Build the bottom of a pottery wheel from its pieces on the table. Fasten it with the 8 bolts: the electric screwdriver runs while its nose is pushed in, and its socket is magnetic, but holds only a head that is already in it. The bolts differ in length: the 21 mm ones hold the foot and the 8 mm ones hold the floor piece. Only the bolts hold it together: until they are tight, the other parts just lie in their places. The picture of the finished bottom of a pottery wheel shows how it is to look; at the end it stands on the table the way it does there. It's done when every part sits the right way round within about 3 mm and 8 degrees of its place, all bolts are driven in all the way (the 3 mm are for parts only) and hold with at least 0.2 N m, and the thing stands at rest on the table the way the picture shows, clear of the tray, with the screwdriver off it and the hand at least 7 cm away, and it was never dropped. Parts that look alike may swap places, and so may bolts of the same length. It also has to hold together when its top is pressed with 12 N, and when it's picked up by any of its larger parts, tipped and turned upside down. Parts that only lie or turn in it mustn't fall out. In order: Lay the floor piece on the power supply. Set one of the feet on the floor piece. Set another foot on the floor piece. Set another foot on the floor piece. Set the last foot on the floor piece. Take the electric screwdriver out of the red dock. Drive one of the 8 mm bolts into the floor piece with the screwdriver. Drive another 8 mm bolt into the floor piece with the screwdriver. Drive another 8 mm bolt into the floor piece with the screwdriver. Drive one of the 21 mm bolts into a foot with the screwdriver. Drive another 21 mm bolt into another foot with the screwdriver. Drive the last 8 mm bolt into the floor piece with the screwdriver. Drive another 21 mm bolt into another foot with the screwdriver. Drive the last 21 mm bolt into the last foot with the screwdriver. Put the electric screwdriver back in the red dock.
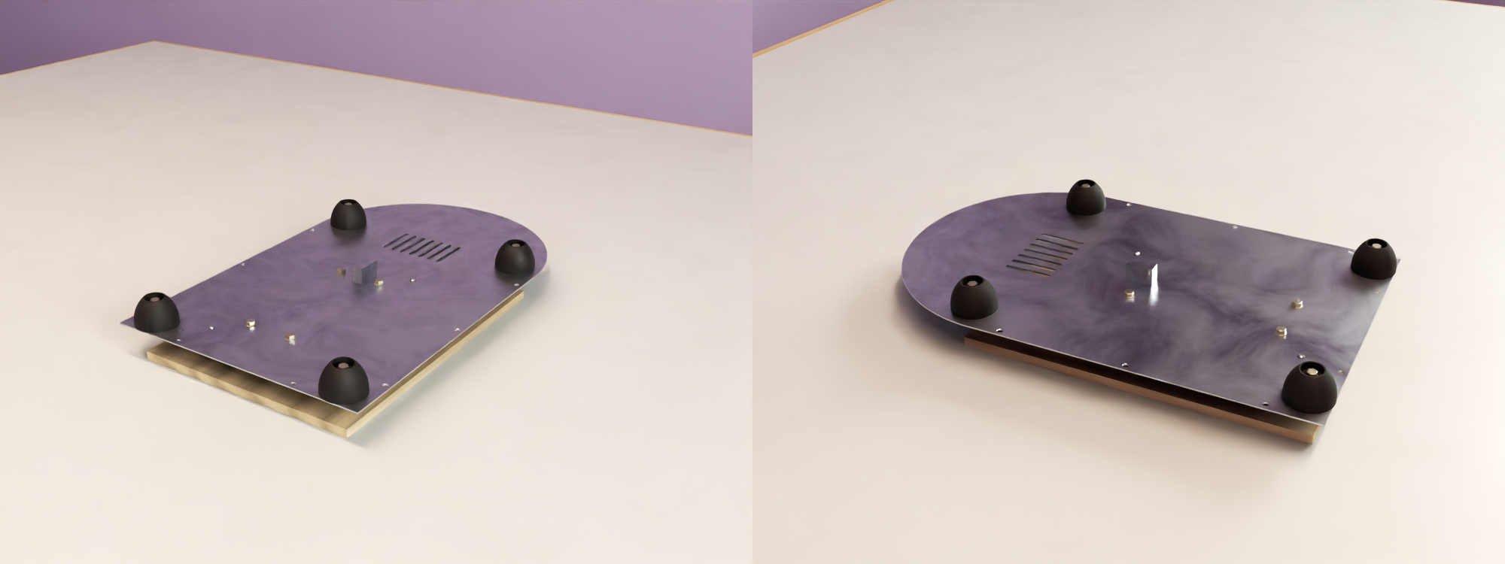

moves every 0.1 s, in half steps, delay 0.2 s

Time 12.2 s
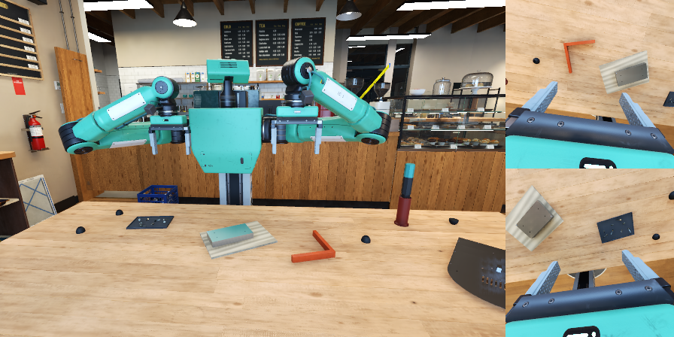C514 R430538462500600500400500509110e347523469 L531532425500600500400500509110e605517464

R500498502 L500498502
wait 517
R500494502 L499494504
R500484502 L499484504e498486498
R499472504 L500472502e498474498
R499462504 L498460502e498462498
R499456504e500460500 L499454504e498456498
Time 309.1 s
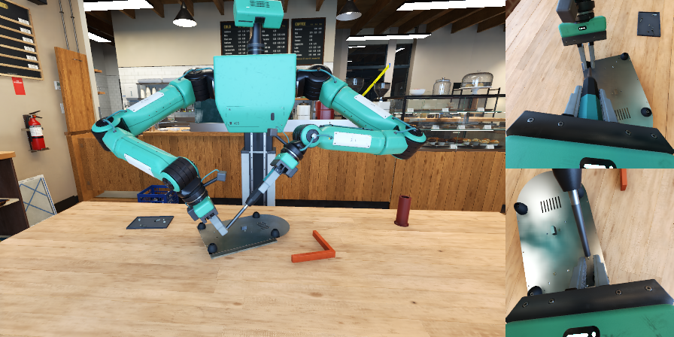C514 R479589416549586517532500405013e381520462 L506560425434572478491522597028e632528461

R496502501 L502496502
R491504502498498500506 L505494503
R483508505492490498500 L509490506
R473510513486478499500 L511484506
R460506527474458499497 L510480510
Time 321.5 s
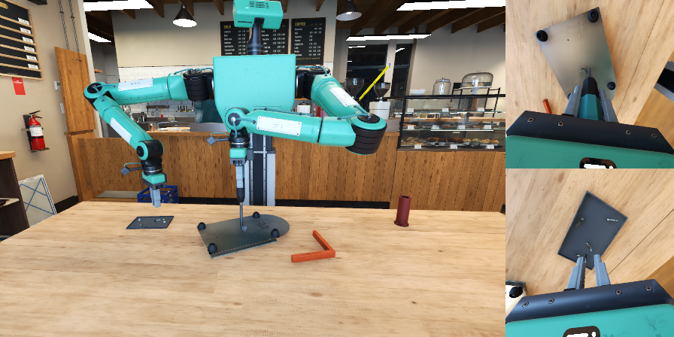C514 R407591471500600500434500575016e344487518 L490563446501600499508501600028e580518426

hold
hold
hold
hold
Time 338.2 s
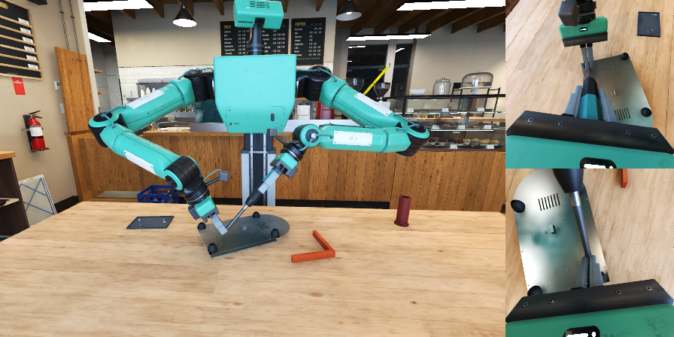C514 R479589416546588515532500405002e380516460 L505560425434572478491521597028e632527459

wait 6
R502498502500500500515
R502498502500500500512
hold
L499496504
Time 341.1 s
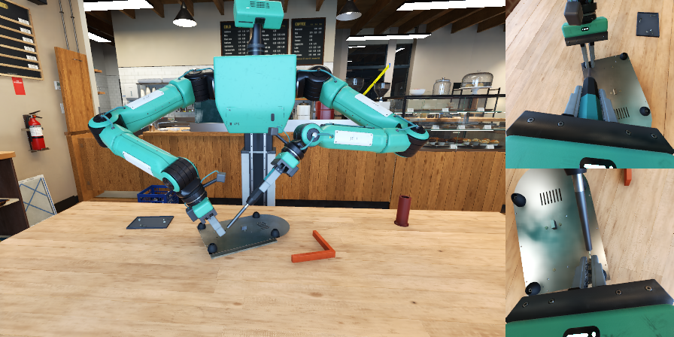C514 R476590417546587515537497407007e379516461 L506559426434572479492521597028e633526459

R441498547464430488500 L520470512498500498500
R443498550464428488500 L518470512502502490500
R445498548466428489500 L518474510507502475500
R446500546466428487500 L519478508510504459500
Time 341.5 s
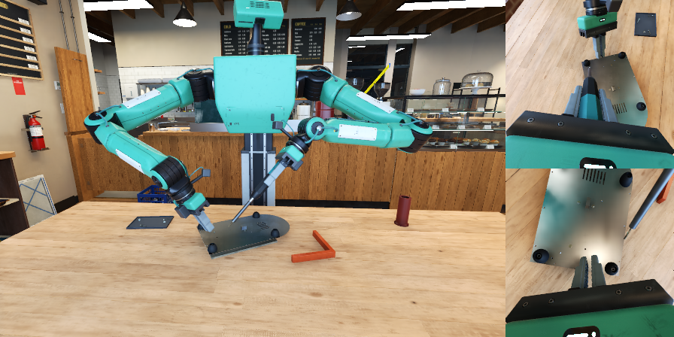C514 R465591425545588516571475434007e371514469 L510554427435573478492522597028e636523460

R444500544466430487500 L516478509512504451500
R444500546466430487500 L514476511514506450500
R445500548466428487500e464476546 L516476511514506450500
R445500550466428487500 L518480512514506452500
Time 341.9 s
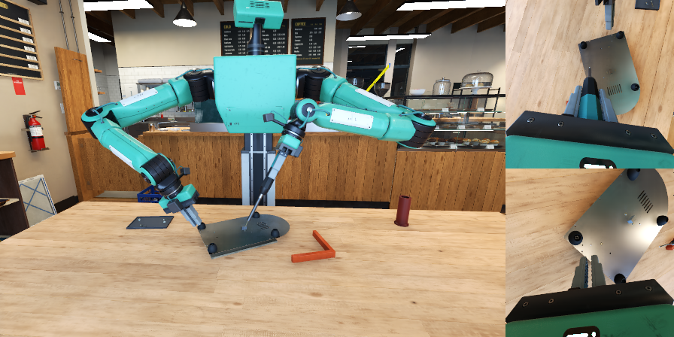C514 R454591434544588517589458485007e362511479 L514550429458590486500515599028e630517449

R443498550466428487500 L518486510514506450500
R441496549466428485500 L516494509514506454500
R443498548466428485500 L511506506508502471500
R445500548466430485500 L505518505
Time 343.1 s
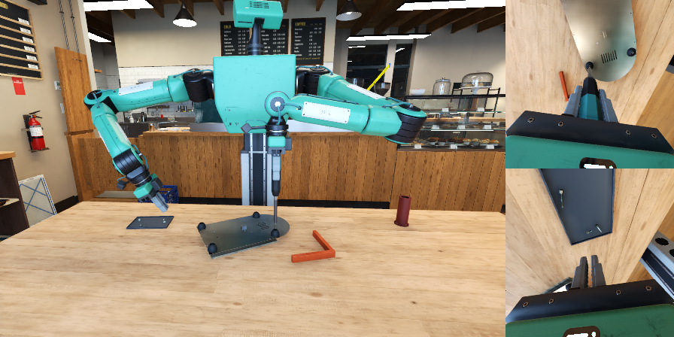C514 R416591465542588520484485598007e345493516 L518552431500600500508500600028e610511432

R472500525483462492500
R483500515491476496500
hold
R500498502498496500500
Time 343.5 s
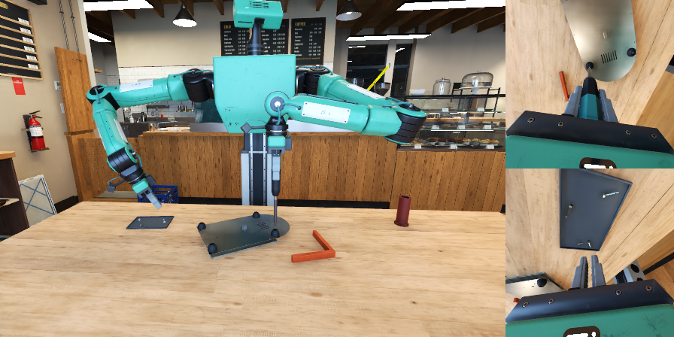C514 R410591470542588521457499590007e344489521 L518552431500600500508500600028e610511432

hold
hold
hold
hold
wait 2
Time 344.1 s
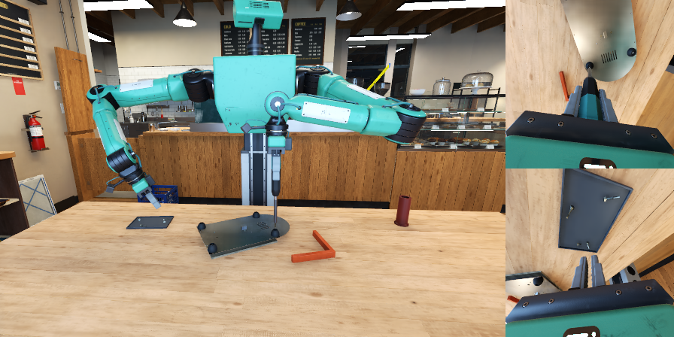C514 R410591470542588521454500589007e343489521 L518552431500600500508500600028e610511432

hold
hold
hold
hold
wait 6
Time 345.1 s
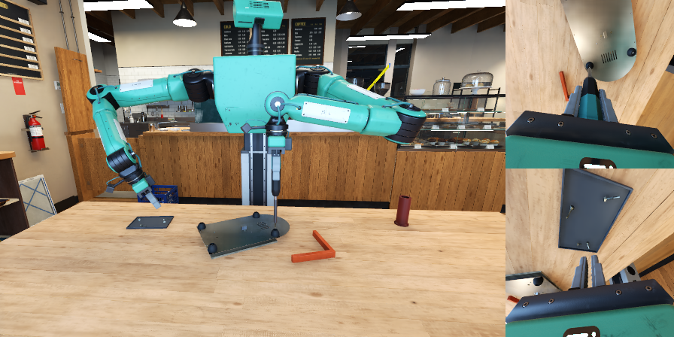C514 R410591470542588521454500589007e343489521 L518552431500600500508500600028e610511432

hold
hold
hold
hold
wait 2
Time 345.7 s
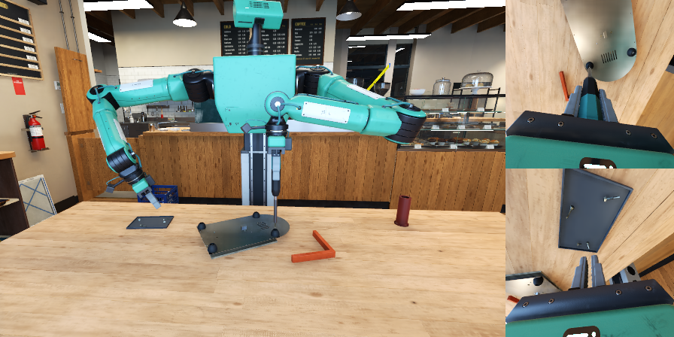C514 R410591470542588521454500589007e343489521 L518552431500600500508500600028e610511432

hold
hold
hold
hold
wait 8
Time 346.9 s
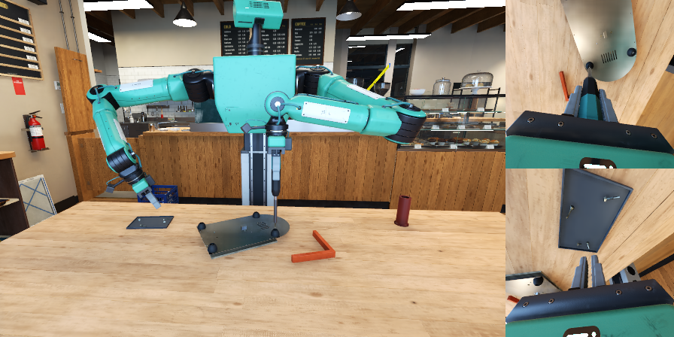C514 R410591470542588521454500589007e343489521 L518552431500600500508500600028e610511432

hold
L500498500
L500502500
L502506500
L502508502
L502508502
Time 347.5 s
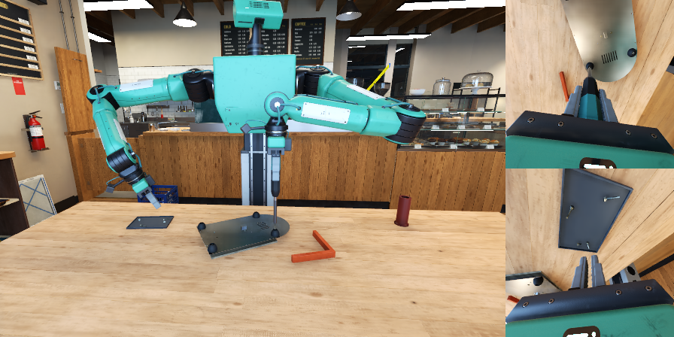C514 R410591470542588521454500589007e343489521 L518553431500600500508500600028e610511432

L502508502
L502506502
L502506502
L502508502
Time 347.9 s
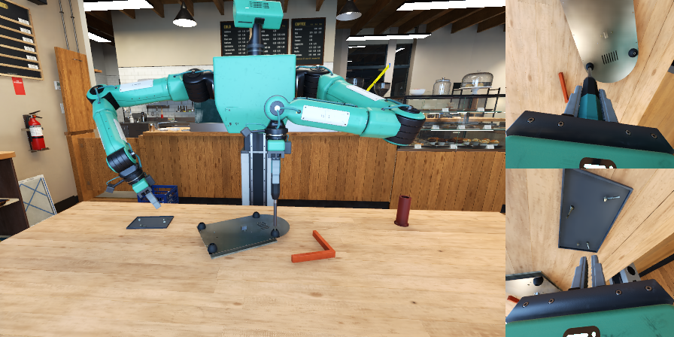C514 R410591470542588521454500589007e343489521 L518555431500600500508500600028e610513433

L502508502
L502508502
L502506502
L502506502
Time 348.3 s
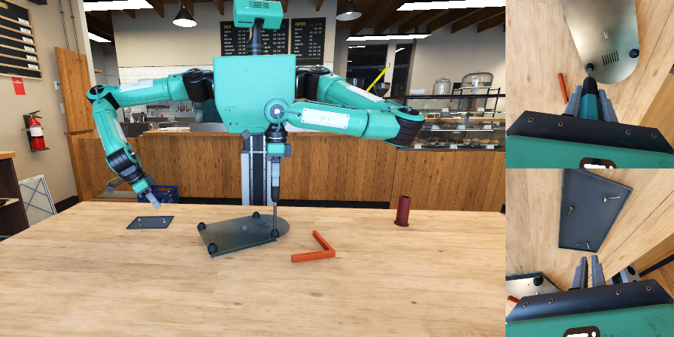C514 R410591470542588521454500589007e343489521 L518557431500600500508500600028e610514433

L502498502
L502496500
hold
hold
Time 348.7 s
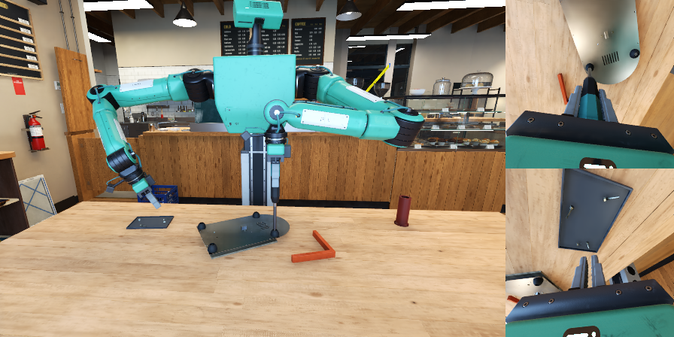C514 R410591470542588521454500589007e343489521 L518557431500600500508500600028e610514433

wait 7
L504498503
L505498503
L507498504
hold
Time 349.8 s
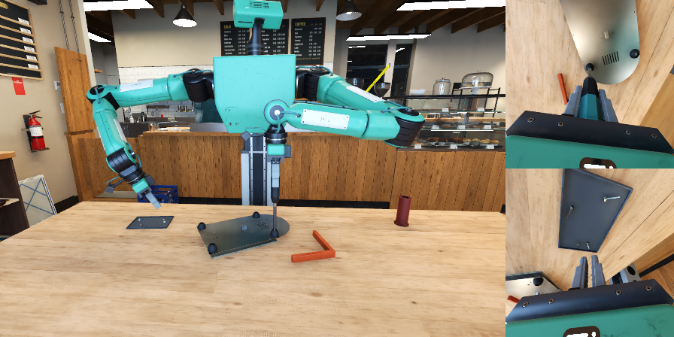C514 R410591470542588521454500589007e343489521 L518558431500600500508500600028e610514433

L504498503
L502500502
L500500502
hold
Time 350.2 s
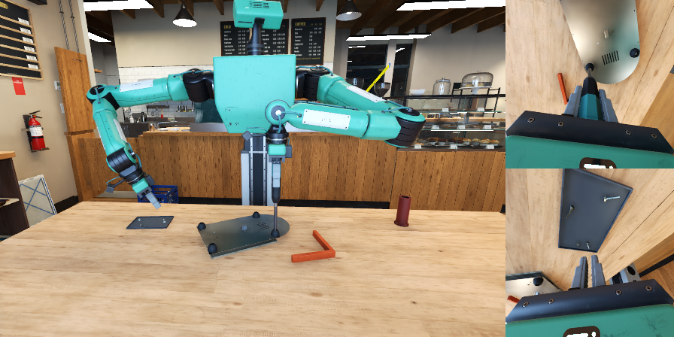C514 R410591470542588521454500589007e343489521 L519558431500600500508500600028e611514434

hold
hold
hold
Le499512506
hold
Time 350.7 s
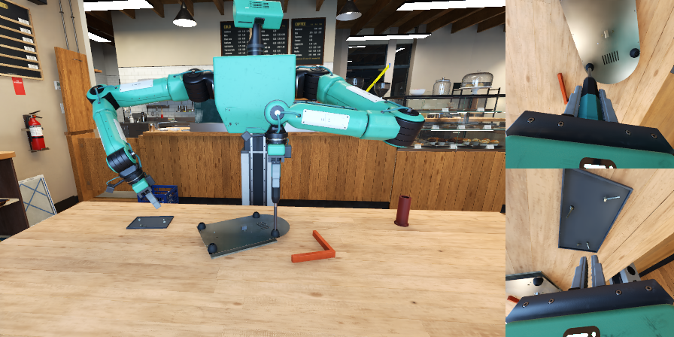C514 R410591470542588521454500589007e343489521 L518558431501600500508500600028e610514434

hold
L502498500
hold
hold
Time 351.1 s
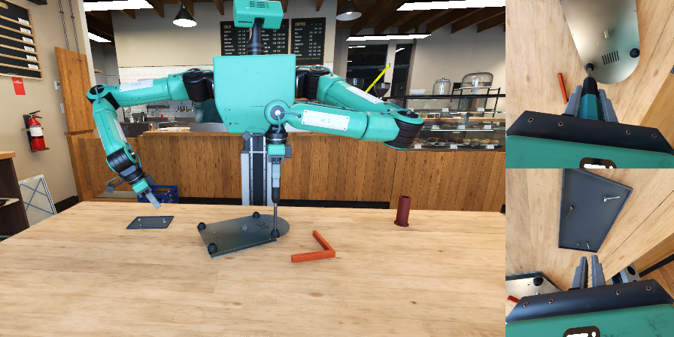C514 R410591470542588521454500589007e343489521 L518558431501600500508500600028e610515434

hold
L502498502
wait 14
L502500502
hold
hold
L502502502
L502508500
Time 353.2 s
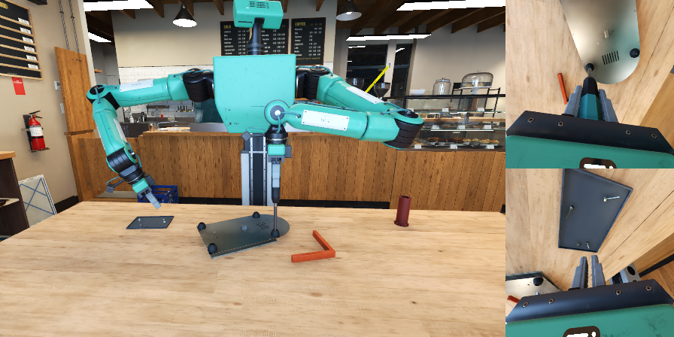C514 R410591470542588521454500589007e343489521 L518558431501600500508500600028e610515434

L502510500
hold
L502506502
hold
hold
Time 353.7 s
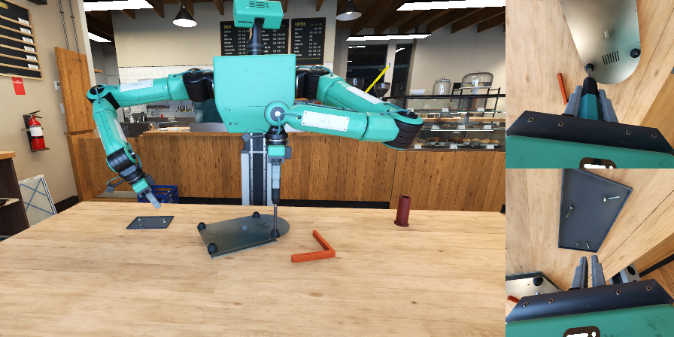C514 R410591470542588521454500589007e343489521 L518559431501600500508500600028e610516434

hold
hold
hold
hold
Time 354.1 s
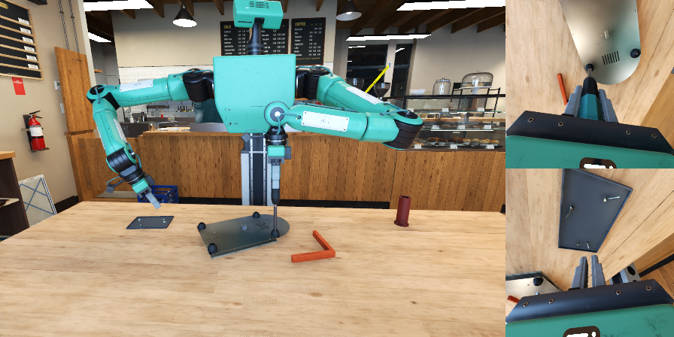C514 R410591470542588521454500589007e343489521 L518559431501600500508500600028e610516434

L502506502
hold
hold
hold
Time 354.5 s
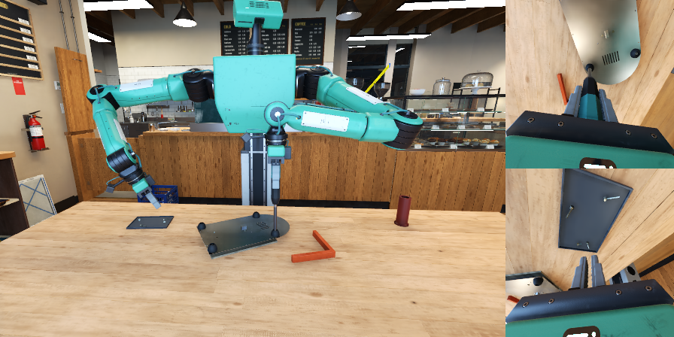C514 R410591470542588521454500589007e343489521 L518559431501600500508500600028e610516434

hold
L504506503
hold
hold
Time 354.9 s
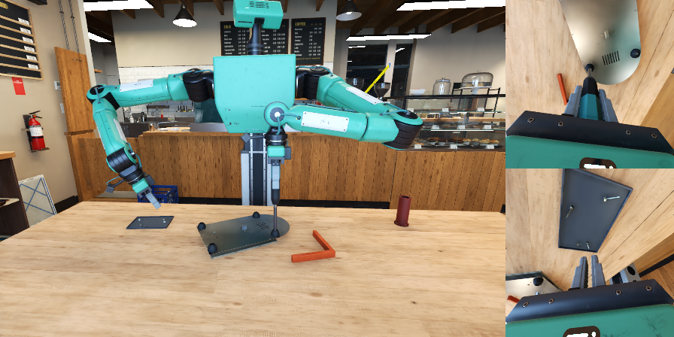C514 R410591470542588521454500589007e343489521 L518559431501600500508500600028e610516434

hold
hold
hold
hold
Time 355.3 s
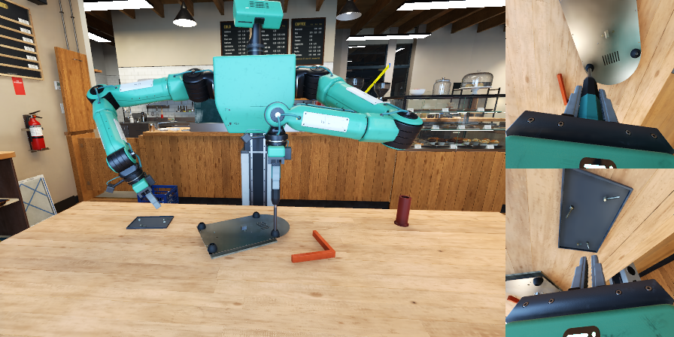C514 R410591470542588521454500589007e343489521 L518559431500600500508500600028e610516435

hold
Le495532513
hold
L502506502
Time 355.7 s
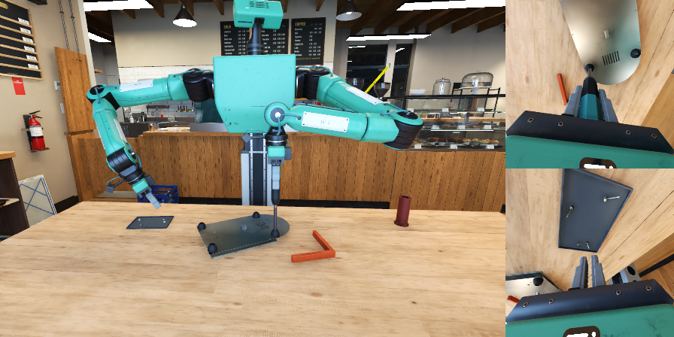C514 R410591470542588521454500589007e343489521 L518559431500600500509500600028e610518435

R504502501
R509510504
R517524508
R526536511500498500500 L502506502
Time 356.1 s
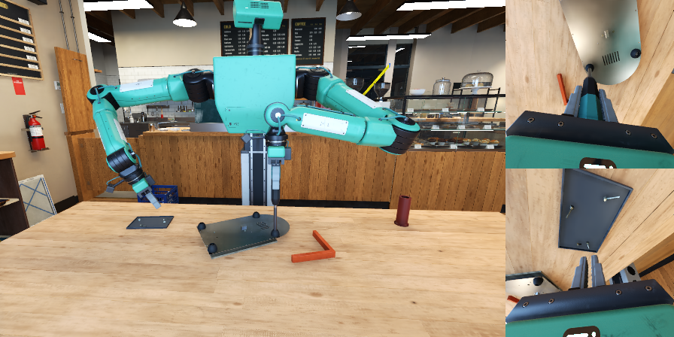C514 R410591470542588521454500589007e343489521 L518559431501600500508500600028e610520436

R528542514
R526544513
R518536510
R509524504
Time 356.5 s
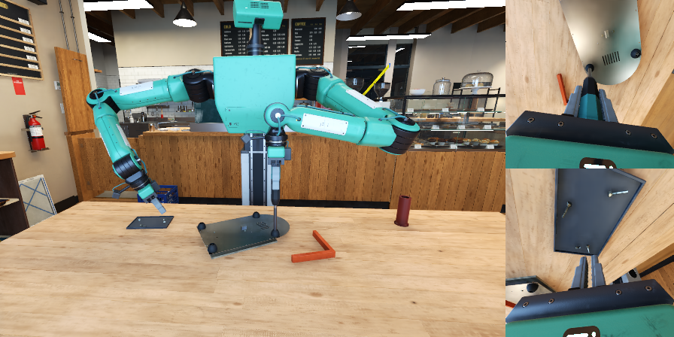C514 R414598472542588522453500588007e344494518 L518560431501600500508500600028e609520436

R502514502 L502506502
R502508502
hold
hold
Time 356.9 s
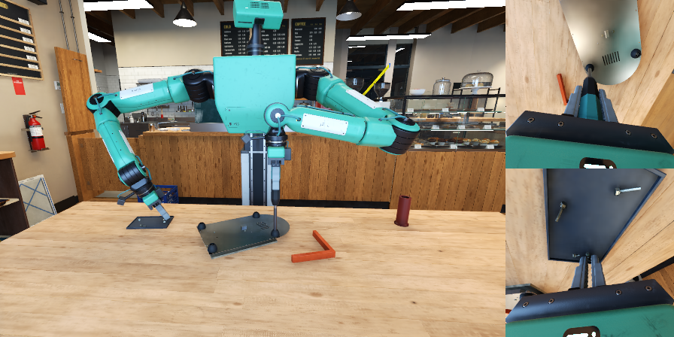C514 R416605473542588522453500588007e345498516 L518560431501600500508500600028e609520436

R502500500500498500493
L502506502
hold
hold
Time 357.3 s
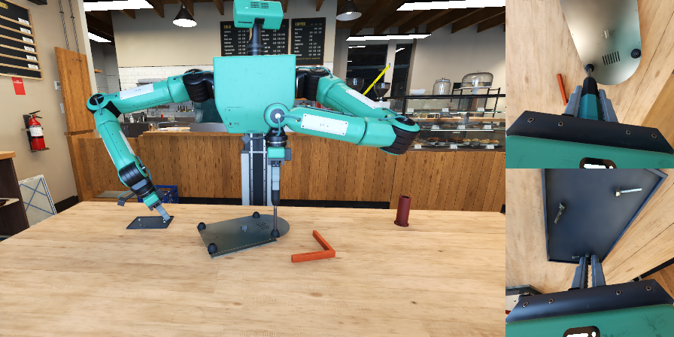C514 R416605473542588522453500588007e346498516 L518560431501600500508500600028e609520436

hold
hold
L502506502
hold
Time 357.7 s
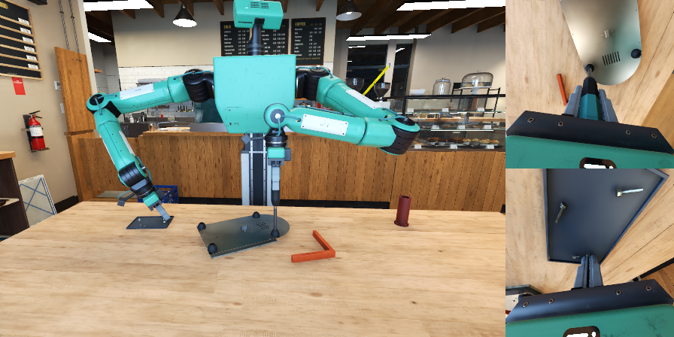C514 R416605473542588522453500588002e346498515 L518560431501600500508500600028e609520436

hold
hold
L502506502
hold
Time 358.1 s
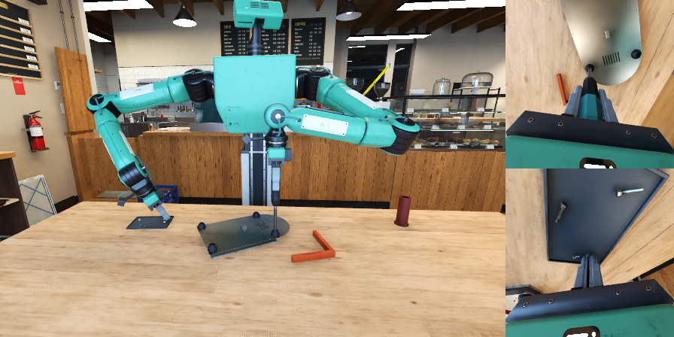C514 R416605473542588522453500588002e346498515 L518560431500600500508500600028e610520436

hold
hold
hold
hold
hold
L502506502
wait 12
R502494502 L504504503
R502488500 L504502503
R504476499 L504496503
R505464497 L504490503
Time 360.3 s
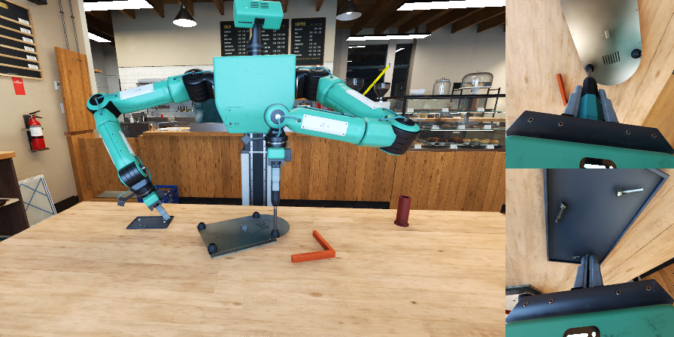C514 R416605473542588522453500588002e346498516 L518560431500600500508500600028e610520436

R515462489505516505500 L502482502
R528466475514538513500 L502472502e499468484
R541476461523556519500 L496466499499506504500
R546486452525564519500 L491474494496514509500
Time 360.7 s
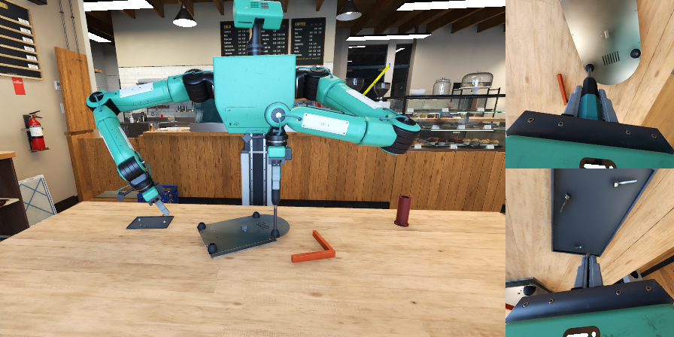C514 R417599472541589521456499590002e345495517 L518559431500600500508500600028e610520436

R550494447527568520500 L489484494495524515500
R550496445524570521500e520532441 L491492496490534520500
R552496447524572521500 L491498496487540524500
R549494449522572521500 L491500496485540525500e537510528
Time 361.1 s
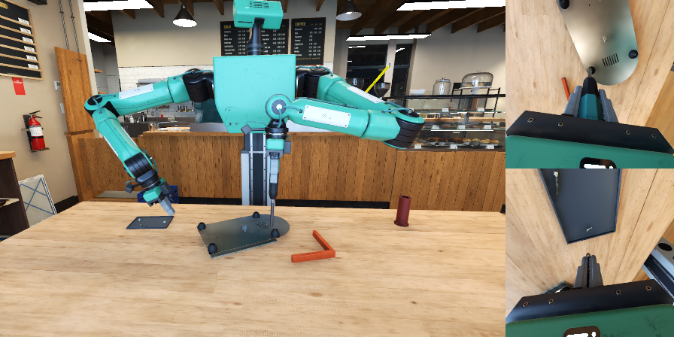C514 R426596462538590520499479598002e347500509 L516554430494600498518503598028e611515434

R549496449523572519500 L491502496483540523500
R549496449523572519500 L488504498479538522500
R549496449521572519500 L486504497477538522500
R547494448521572519500 L487504495477538522500
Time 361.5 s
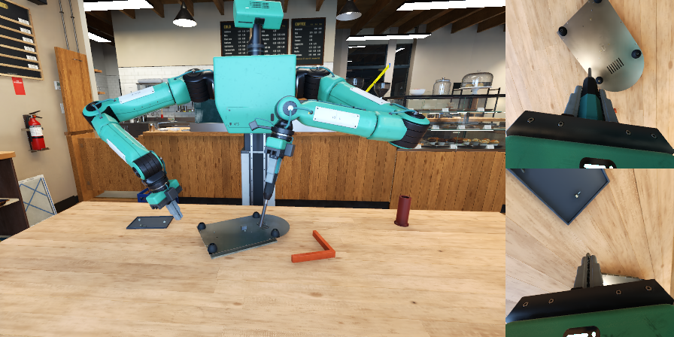C514 R436595451534593517550467580002e352507497 L514554429476597492543518588028e619516440

R549494449519574518500e538526442 L487506495475538521500
R551496449519576518500 L487506495473536521500
R552496447517576516500 L489506496471534521500
R550498447517574516500 L489504496471534521500
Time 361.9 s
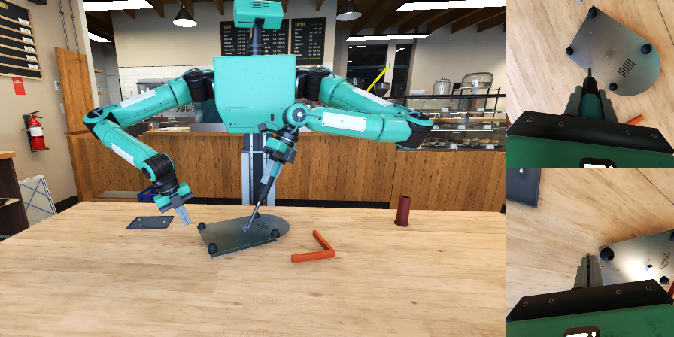C514 R447594438529595513589468532002e361514483 L510556427456589485562542566027e627517447

R550496447517574516500 L490504498472530519500
R549496449515574515500e550522447 L493504496472526515500
R549494449516576513500 L492502498477520512500
R547494450514576513500 L494500499482516511500
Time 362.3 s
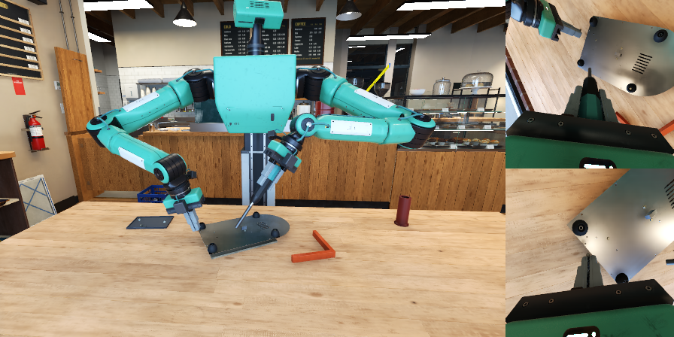C514 R456594429526596511596476484002e369519475 L508557426443579480568560543028e631518452

R547494448514576513500 L494500499486512507500
R549496449512574513500 L496500501491508504500
R549494451512574513500
R548488457512576511500
